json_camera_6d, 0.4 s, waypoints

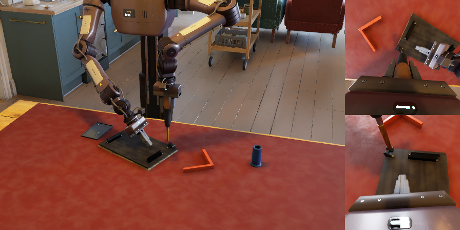R -108 131 1868, 58 81 8, -46 41 -79, 0. L -22 -21 1772, 0 89 45, -95 -13 27, 34. Base. Camera 1007, -1 -89 -46
{"right": {"position": [-0.108, 0.131, 1.868], "rotation": [0.674, -0.419, -0.608, -0.459, 0.408, -0.790], "gripper": 0.000}, "left": {"position": [-0.022, -0.021, 1.772], "rotation": [-0.298, 0.433, -0.851, -0.955, -0.135, 0.265], "gripper": 0.034}, "base": [0.000, 0.000, 0.000]}

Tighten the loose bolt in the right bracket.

{"right": {"position": [-0.108, 0.135, 1.871], "rotation": [0.677, -0.413, -0.609, -0.460, 0.409, -0.788], "gripper": 0.000}, "left": {"position": [-0.021, -0.017, 1.772], "rotation": [-0.298, 0.433, -0.851, -0.955, -0.135, 0.266], "gripper": 0.000}, "base": [0.000, 0.000, 0.000]}
